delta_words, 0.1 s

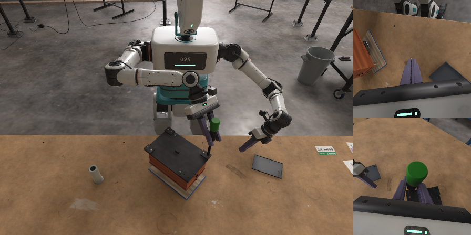R 162 689 535, 38 75 -54, -82 0 -58, 30. L 352 916 657, -45 89 1, 82 41 41, 2. Base. Camera 1767, 1 72 69, 100 -2 0

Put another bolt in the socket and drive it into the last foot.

R down 5 near 1 tipaway 0 close 29 L left 38 up 21 away 5 tipaway 7 ccw 10 tipleft 10 close 2 B500500500
